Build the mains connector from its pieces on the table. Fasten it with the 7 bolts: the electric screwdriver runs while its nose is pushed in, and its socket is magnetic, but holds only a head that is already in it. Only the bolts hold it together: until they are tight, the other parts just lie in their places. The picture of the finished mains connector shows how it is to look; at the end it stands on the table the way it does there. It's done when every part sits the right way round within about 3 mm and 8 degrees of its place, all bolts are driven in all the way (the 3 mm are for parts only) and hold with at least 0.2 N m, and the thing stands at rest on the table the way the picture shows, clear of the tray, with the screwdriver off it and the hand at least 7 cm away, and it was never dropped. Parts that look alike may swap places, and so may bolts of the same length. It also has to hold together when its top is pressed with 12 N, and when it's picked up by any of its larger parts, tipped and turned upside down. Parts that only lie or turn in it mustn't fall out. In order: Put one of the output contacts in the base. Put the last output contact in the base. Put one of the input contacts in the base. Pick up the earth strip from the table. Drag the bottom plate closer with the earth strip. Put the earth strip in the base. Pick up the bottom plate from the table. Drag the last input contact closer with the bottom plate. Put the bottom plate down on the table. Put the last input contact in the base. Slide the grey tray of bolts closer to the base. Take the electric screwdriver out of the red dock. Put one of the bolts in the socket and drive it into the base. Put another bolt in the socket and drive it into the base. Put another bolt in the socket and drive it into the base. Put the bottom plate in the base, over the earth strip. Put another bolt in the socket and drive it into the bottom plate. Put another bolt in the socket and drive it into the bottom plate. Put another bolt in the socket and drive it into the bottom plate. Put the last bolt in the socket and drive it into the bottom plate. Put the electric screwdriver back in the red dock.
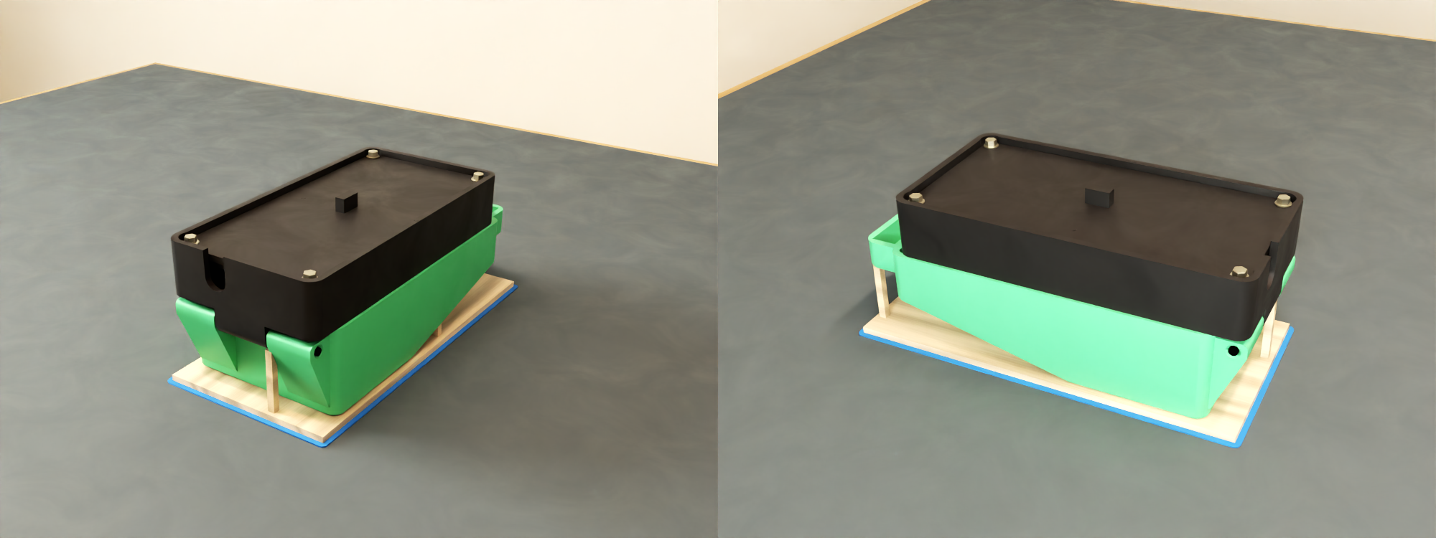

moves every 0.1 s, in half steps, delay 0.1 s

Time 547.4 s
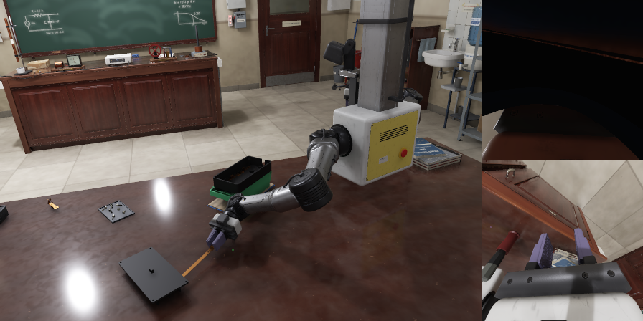C524 R638645738500600499550501587039e710634722 L462682501447531421583500445015e539628489

L525484541
L520460532e496468505
L517440522e500446504
Re500500500 L510422513
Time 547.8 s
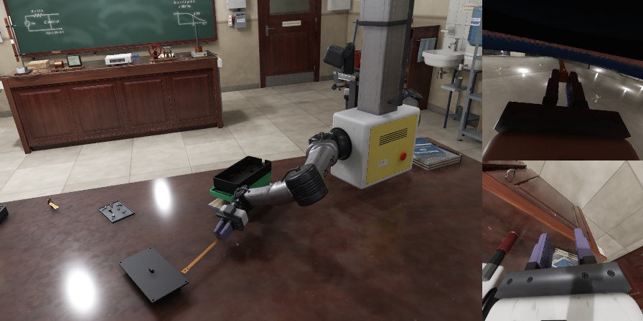C524 R638644738500600500550500587039e709634722 L467678510447532421583501445015e536624491

L505412509e518426508
Re498504501 L504412507
L504422507
L503442505
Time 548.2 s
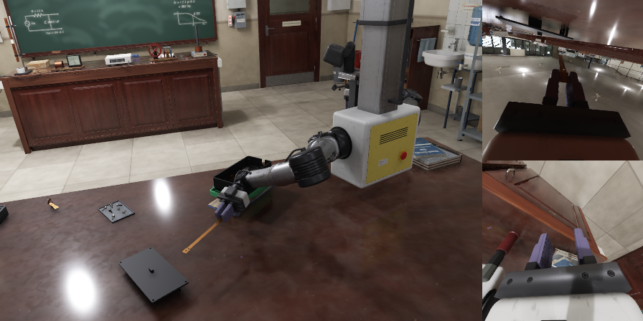C524 R638644738500600499550501587039e710633722 L469658512448532421583500445015e541607492

L502468503e516494500
hold
L500496500
hold
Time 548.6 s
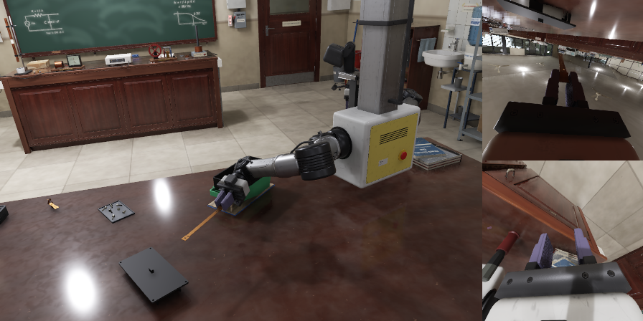C524 R638645738500600499550501587039e709635722 L469653513448532421583500445015e543607492

hold
hold
hold
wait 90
R500496500e503490498 L500496500
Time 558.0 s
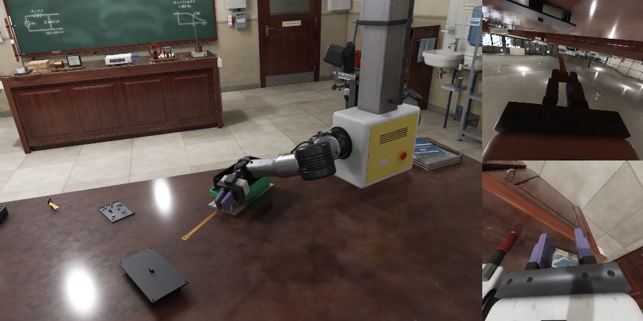C524 R638645738500600499550501587039e709634722 L469652513448531421583500445015e543607492

R500486500 L500486500
R500474500e502470499 L500474500e502476499
R500460500e502458499 L500460500e502462499
R500446500e502442499 L500446500e499446498
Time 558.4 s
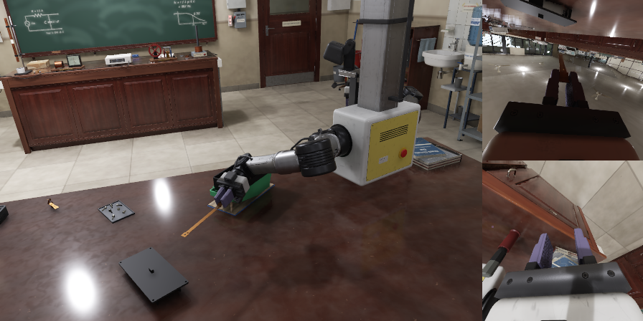C524 R638640738500600499550501587039e709631722 L469648513448531421583500445015e543604492

R500442500e502438499 L500440500e499438498
R500436500e500434500 L500436500e499434498
R500432500e500434500 L500434500e495432496
R500434500e500434500 L500434500e494432494
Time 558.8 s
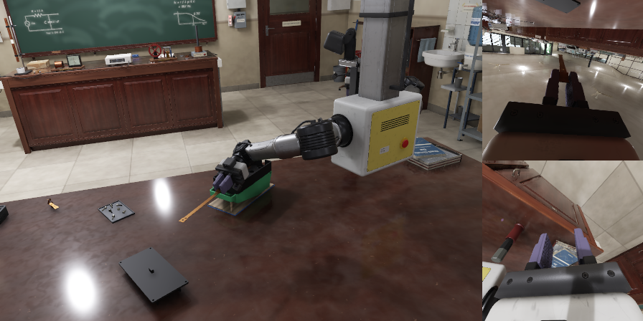C524 R638627738500600499549501587039e710618722 L470635513448531421584500445015e544592493

R500440500e500440500 L500440500e492436491
R500448500e501448502 L500448500e490446490
R500460500e501460502 L500460500e489456488
R500474500 L500474500e489470488
